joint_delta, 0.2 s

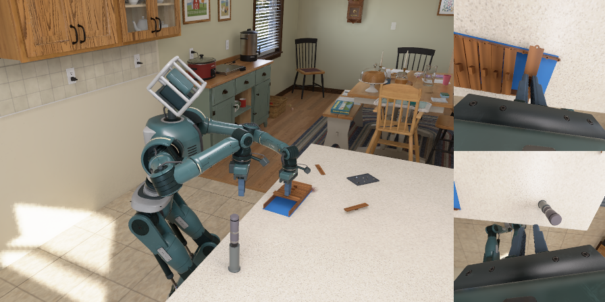R joints 121 70 -98 112 -72 106 44, 381 -329 301, 0 0 -100, 0 -100 0, 17. L joints 79 17 -83 67 -101 89 27, 554 81 85, 0 0 -100, -40 -92 0, 7. Torso joints 344. Base. Camera 524 -1563 985, -15 91 -39, 99 16 0

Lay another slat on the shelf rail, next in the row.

R500500500500500500500500 L486534497544485477515493 B500500500
